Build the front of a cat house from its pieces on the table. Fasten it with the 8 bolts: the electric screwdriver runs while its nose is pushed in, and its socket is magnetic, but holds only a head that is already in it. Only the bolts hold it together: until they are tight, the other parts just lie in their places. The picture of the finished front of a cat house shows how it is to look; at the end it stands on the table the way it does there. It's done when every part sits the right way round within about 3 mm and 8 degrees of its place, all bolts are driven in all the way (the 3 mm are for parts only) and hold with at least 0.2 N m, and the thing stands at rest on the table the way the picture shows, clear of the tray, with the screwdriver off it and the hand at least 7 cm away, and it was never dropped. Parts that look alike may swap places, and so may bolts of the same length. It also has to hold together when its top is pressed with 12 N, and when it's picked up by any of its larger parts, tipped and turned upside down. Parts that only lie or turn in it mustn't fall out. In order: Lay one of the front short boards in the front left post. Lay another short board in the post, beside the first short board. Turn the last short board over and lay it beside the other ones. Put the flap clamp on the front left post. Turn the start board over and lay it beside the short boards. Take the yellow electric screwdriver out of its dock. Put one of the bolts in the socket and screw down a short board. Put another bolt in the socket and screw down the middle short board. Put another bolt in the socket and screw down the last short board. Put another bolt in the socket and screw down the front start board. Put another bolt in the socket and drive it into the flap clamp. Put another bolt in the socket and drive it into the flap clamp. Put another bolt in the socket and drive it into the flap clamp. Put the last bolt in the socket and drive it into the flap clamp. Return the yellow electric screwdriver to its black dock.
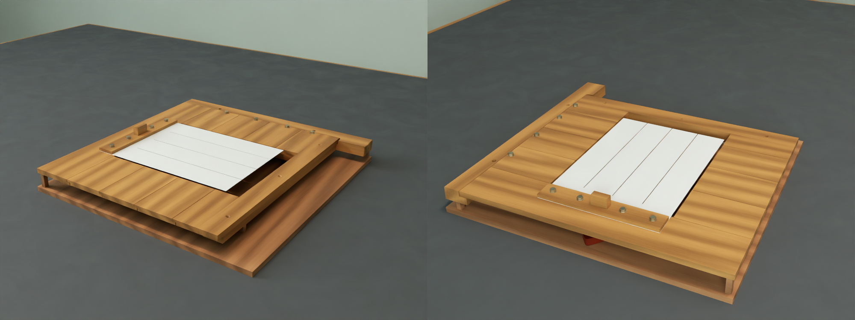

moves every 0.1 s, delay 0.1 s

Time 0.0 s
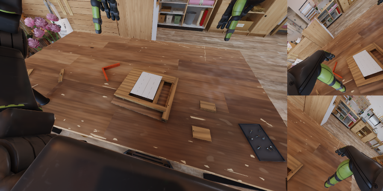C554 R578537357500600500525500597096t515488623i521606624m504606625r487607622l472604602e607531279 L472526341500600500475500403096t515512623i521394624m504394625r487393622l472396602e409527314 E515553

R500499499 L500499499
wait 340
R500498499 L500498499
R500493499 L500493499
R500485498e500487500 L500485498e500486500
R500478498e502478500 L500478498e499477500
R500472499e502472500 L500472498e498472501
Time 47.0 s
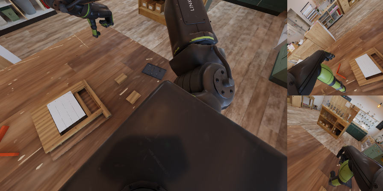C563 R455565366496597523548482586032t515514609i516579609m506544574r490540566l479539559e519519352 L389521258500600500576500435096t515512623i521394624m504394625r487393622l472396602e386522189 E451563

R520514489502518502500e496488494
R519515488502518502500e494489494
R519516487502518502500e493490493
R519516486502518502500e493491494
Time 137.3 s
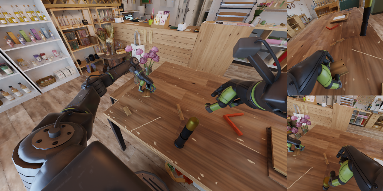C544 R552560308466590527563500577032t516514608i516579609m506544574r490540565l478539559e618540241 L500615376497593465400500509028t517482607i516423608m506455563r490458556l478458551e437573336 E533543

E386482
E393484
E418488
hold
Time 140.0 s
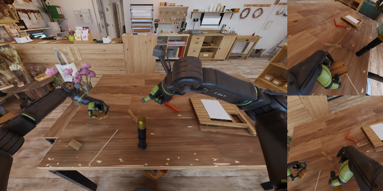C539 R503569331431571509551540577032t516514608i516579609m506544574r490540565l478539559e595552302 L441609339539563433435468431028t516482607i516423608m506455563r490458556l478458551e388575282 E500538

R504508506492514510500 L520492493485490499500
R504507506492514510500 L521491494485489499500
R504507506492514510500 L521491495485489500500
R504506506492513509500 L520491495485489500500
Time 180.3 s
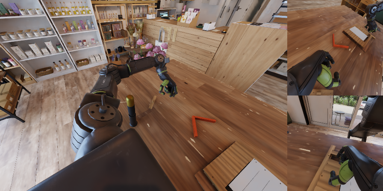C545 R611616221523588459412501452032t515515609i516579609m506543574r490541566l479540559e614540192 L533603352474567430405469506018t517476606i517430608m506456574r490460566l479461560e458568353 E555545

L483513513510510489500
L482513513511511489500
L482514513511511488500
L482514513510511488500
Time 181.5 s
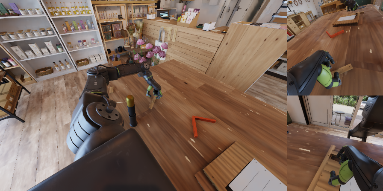C545 R612616221523588459412501452032t515515609i516579609m506543574r490541566l479540559e614540192 L517624368488593466407501536018t517476606i517430608m506456574r490460566l479461560e445567349 E555545

hold
L500498498
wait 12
L500500499
L500504499
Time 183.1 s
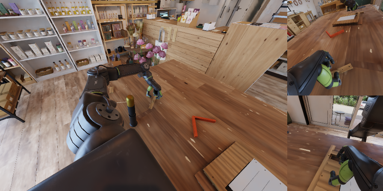C545 R612616221523588459412501452032t515515609i516579609m506543574r490541566l479540559e614540192 L517624368488593466407501535018t517476606i517430608m506456574r490460566l479461560e445567349 E555545

L500509498500499500500
L500515498
L500518499
L500517499
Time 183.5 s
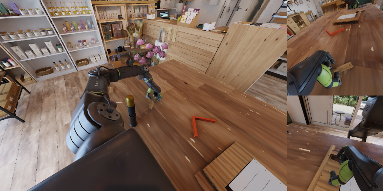C545 R612616221523588459412501452032t515515609i516579609m506543574r490541566l479540559e614540192 L517629368488593466406501535018t517476606i517430608m506456574r490460566l479461560e445568349 E555545

L500512499
L500506499
L499502499
L499500499
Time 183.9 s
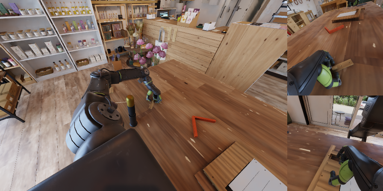C545 R612616221523588459412501452032t515515609i516579609m506543574r490541566l479540559e614540192 L517634368488593466406501535018t517476606i517430608m506456574r490460566l479461560e447571349 E555545

Lt501495500i501505500
hold
Li501505500
Li500505500
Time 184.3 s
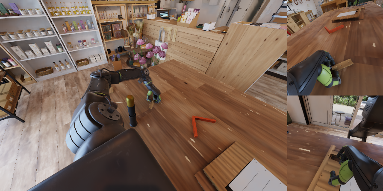C545 R612616221523588459412501452032t515515609i516579609m506543574r490541566l479540559e614540192 L517634368488593466406501535012t518472606i518434608m506456574r490460566l479461560e447571349 E555545

Lt500499500i500505500
Lt500498500i501505500
Lt500499500i500501500
Lt500499499i501503498r500500499l500500499e499513496
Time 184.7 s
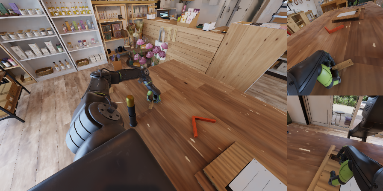C545 R612616221523588459412501452032t515515609i516579609m506543574r490541566l479540559e614540192 L517634368488593466406501535009t518471607i518438609m506456574r490460566l479461560e447571349 E555545

L500498499t500497498i501505497m500500497r500500497l500500497
L500496498t500496498
L500488499t500495498i500506498m500500497r500500497l501500497
L499478499m500500497r500500497l501499498
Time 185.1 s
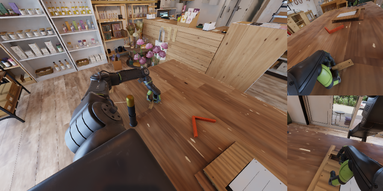C545 R612616221523588459412501452032t515515609i516579609m506543574r490541566l479540559e614540192 L517633368488593466406500535008t518470607i518438608m506456571r490460563l479461557e446574348 E555545

L500468499m500500497l501499498
L500461498i501507497m500500497r500500497l500500498
L500463498m500500497l500500498
L500473499m500500497r500499497l500500498
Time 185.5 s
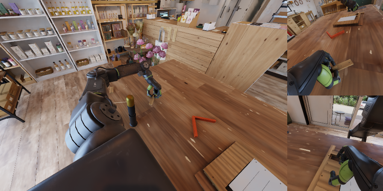C545 R612616221523588459412501452032t515515609i516579609m506543574r490541566l479540559e614540192 L517620368488593466406501535008t518470607i518438609m506456568r490460560l479460554e444569349 E555545

L500484499m500500497l500499498
Lm500500497r500499498
Lm500499498l500499499
Lr500499498
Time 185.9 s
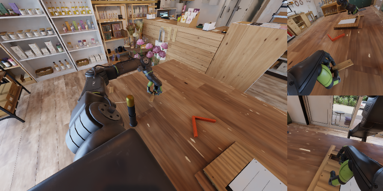C545 R612616221523588459412501452032t515515609i516579609m506543574r490541566l479540559e614540192 L517614368488593466406501535009t518470607i518438609m506456563r490459557l479459552e443567349 E555545

Lm500499499
Lr499499499l500499499
Lr499499499
hold
Lr500499500
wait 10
L500498498500499501500
L501496496498499502500
L503493493496498504500
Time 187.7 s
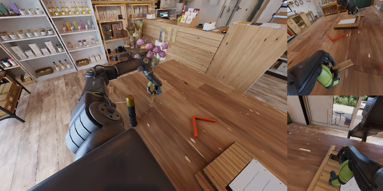C545 R612616221523588459412501452032t515515609i516579609m506543574r490541566l479540559e614540192 L517614368488593466406500534009t518470607i518438609m506455563r490457556l478458551e444567349 E555545

L505488488494496508500
L507485483491494511500
L508482481489493513500
L509481481489493514500
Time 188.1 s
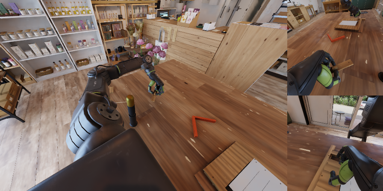C545 R612616221523588459412501452032t515515609i516579609m506543574r490541566l479540559e614540192 L519610363480588456405493529009t518470607i518438609m506455563r490457556l478458551e446568350 E555545

L510480481489493514500
L510479480488493513500i501506497
L511477480488493513500
L512476480489493514500
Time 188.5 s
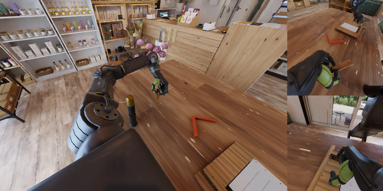C545 R612616221523588459412501452032t515515609i516579609m506543574r490541566l479540559e614540192 L522601354469574440405478522009t518470607i518438609m506455563r490457556l478458551e452569351 E555545

L513476481489493514500
L514475481488493513500
L515474481488493514500
L516473482488493514500t499495497
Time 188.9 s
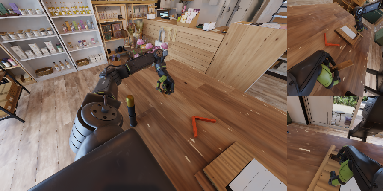C545 R612616221523588459412501452032t515515609i516579609m506543574r490541566l479540559e614540192 L528591346463555425409462517009t518470607i518438609m506455563r490457556l478458551e459570353 E555545

L517473482488493514500e518496503
L517473483488493514500
L518471484488493513500
L519471484489493513500
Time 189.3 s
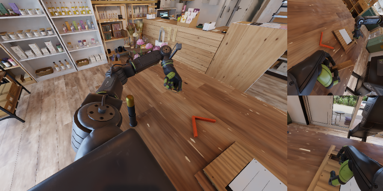C545 R611616221523588459412501452032t515515609i516579609m506543574r490541566l479540559e614540192 L535579338462533414417446516009t517470607i518438609m506455563r490457556l478458551e466569354 E555545

L521472485489492514500
L521473486489493514500
L520474487489493512500
L517478489491494510500
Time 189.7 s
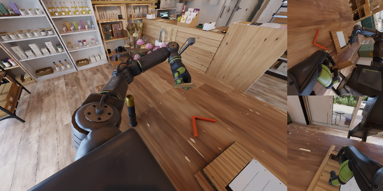C545 R611616221523588459412501452032t515515609i516579609m506543574r490541566l479540559e614540192 L544566332467510406428433518009t517470607i518438609m506455563r490457556l478458551e475568355 E555545

L511484492494496507500
L506490495496498504500
Lt500495497
hold
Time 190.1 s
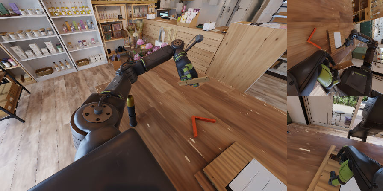C545 R611616221523588459412501452032t515515609i516579609m506543574r490541566l479540559e613540192 L550559329472497404434428521009t517470607i518438609m506455563r490457556l478458551e479567355 E555545

hold
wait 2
E492493
E469476
E441455
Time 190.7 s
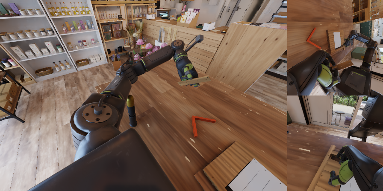C545 R611616222523588459412501452032t515515609i516579609m506543574r490541566l479540559e614540193 L549559329473497404434428521009t517470607i518438609m506455563r490457556l478458551e478567354 E555544

E423442
E427445
E452463
hold
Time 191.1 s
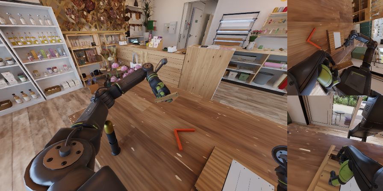C533 R609621250533588467428501430032t515515609i516579609m506543574r490541566l479540559e619544222 L521563337500497400431428502009t517470607i518438609m506455563r490457556l478458551e445571342 E539532

hold
hold
hold
hold
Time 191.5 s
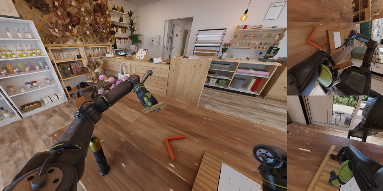C529 R607622258536588470434501425032t515515609i516579609m506543574r490541566l479540559e619546232 L512565338508497400431428497009t517470607i518438609m506455563r490457556l478458551e436573336 E535529

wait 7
Lt501495497
hold
L500498499
L500495498
L500490498
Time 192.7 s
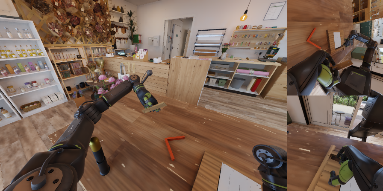C529 R607622258536588470434501425032t515515609i516579609m506543574r490541566l479540559e619546232 L512565338508497400431428497009t518470607i518438609m506455563r490457556l478458551e436573336 E535529

L498480496
L496471493t499495497
L494463490
L492458488
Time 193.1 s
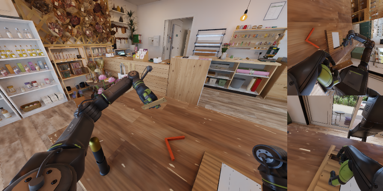C529 R607622258536588470434501425032t515515609i516579609m506543574r490541566l479540559e619546232 L511557336508497400431428497009t518470607i518438609m506455563r490457556l478458551e436570337 E535529

L491455486e497481501
L491455485
L492459485
L493464487500500500500
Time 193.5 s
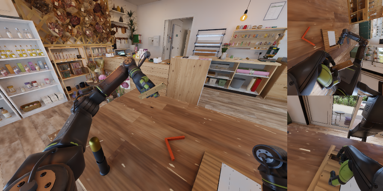C529 R607622258536588470434501425032t515515609i516579609m506543574r490541566l479540559e619546232 L507539331508497400431427496009t517470607i518438609m506455563r490457556l478458551e435563337 E535529

L495474490
L496484493
L498492496
hold
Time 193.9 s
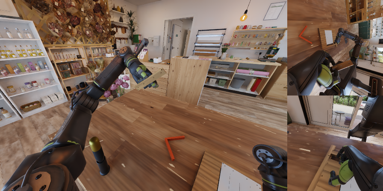C529 R607622258536588470434501425032t515515609i516579609m506543574r490541566l479540559e619546232 L505528327508497400431427496009t517470607i518438609m506455563r490457556l478458551e436558338 E535529

hold
hold
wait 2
B500496500
B500489500
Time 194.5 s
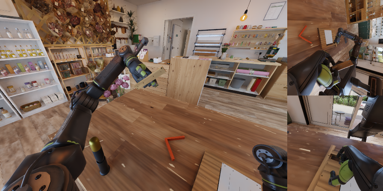C529 R607622258536588470434501425032t515515609i516579609m506543574r490541566l479540559e619546232 L505527327508497400431427496009t517470607i518438609m506455563r490457556l478458551e436558338 E535529

B500479500
B500470500
B501462500
B501455499
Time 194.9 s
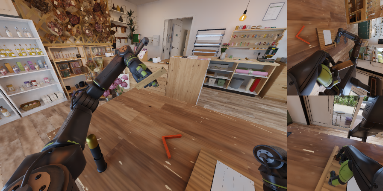C529 R608622258536588469434501425032t515515609i516579609m506543574r490541566l479540559e621546231 L505527327508497400431428496009t517470607i518438609m506455563r490457556l478458551e437558337 E535529

B500448499
B500443500
B501438500
B501434499
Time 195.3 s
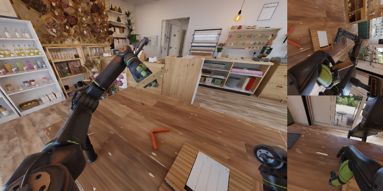C529 R608622258536588470434501425032t515515609i516579609m506543574r490541566l479540559e620546231 L505527327508497400431427496009t517470607i518438609m506455563r490457556l478458551e436558337 E535529

B501431499
B501430500
B501430500
B500432500
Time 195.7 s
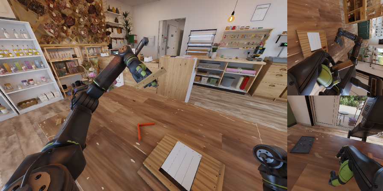C529 R607622258536588470434501425032t515515609i516579609m506543574r490541566l479540559e619546232 L505527327508497400431427496009t517470607i518438609m506455563r490457556l478458551e436558338 E535529

B500434499
B501437499
B501441499
B501446500
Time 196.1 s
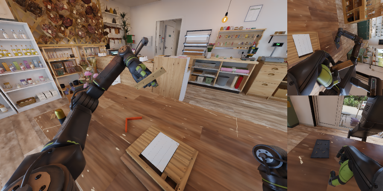C529 R607622258536588470434501425032t515515609i516579609m506543574r490541566l479540559e619546232 L505527327508497400431427496009t517470607i518438609m506455563r490457556l478458551e436558338 E535529

B500453500
B500460500
B500468500
B500476500
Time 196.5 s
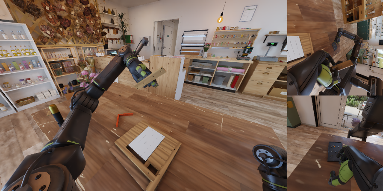C529 R607623258536588470434501425032t515515609i516579609m506543574r490541566l479540559e618546232 L505527327508497400432427496009t517470607i518438609m506455563r490457556l478458551e435558338 E535529

B500486500
B500494500
hold
hold
